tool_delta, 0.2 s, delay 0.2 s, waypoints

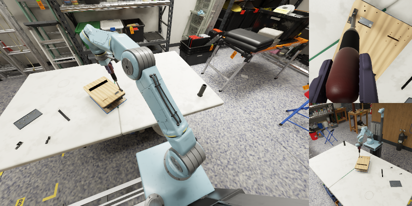R -283 384 562, 8 100 3, -7 3 -100, 34. Base. Camera 673, 0 78 62, 100 0 0

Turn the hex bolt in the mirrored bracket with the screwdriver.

R503501501501498482491 B500500500
